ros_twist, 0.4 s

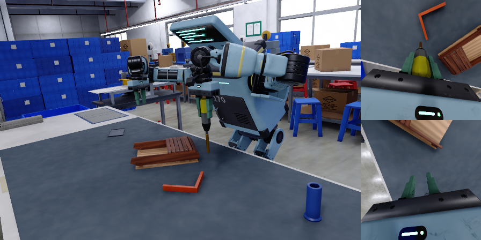R 483 -262 243, -1 5 -100, 98 18 0, 29. L 506 280 267, -1 0 -100, 10 -100 0, 33. Base. Camera 1129 1002 513, -56 -79 -27, -80 59 -8

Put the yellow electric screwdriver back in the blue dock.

right_twist: {linear: {x: 0.007, y: -0.064, z: 0.047}, angular: {x: -0.11, y: -0.01, z: -0.01}}
right_gripper: {position: 0.029}
left_twist: {linear: {x: -0.033, y: 0.204, z: 0.011}, angular: {x: 0.00, y: -0.01, z: 0.02}}
left_gripper: {position: 0.001}
cmd_vel: {linear: {x: 0.000, y: 0.000}, angular: {z: 0.000}}
